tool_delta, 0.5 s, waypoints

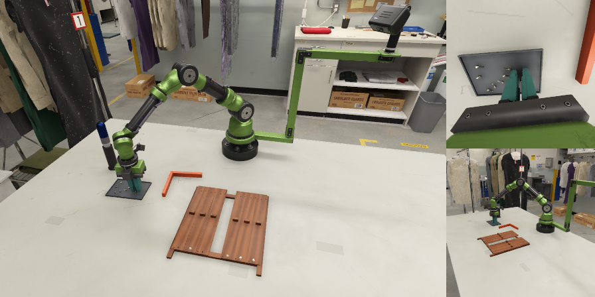R -347 676 736, -1 100 3, 100 1 -6, 11. Camera 691, -1 56 83, 100 2 0

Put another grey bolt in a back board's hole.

R500500501
